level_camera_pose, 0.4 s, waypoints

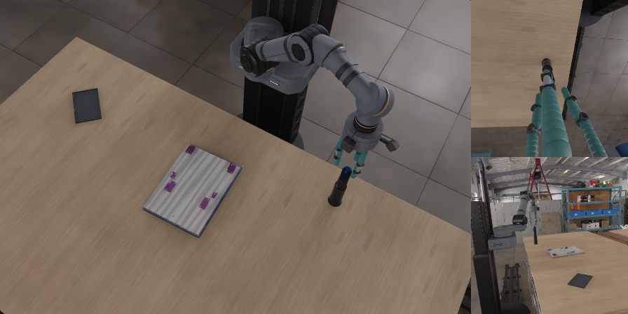R 359 1242 767, 0 100 -1, -25 1 97, 57. Base. Camera 1475, 1 84 54, 100 -2 0
R590810442500600499475501597057 B500500500

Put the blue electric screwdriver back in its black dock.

R590803442499600499475501597057
